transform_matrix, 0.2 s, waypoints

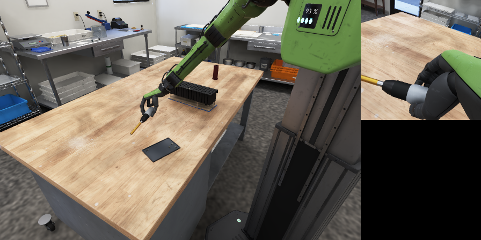R 249 -620 86, 32 22 -92, 64 -76 4, 28, tips 16 25 124, 24 69 125, 6 67 125, -10 43 56. Base. Camera 543 222 606, -42 -73 -54, -87 50 0
matrix: 0.694 0.644 0.322 0.249 0.605 -0.764 0.222 -0.620 0.390 0.041 -0.920 0.086; gripper: 0.028; thumb: 0.016 0.025 0.124; index: 0.024 0.069 0.125; middle: 0.006 0.067 0.125; ring: -0.010 0.043 0.056
base: 0.000 0.000 0.000

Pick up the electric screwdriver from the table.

matrix: 0.552 0.775 0.308 0.260 0.744 -0.624 0.238 -0.624 0.377 0.098 -0.921 0.114; gripper: 0.013; thumb: 0.018 0.045 0.119; index: 0.023 0.058 0.123; middle: 0.006 0.058 0.122
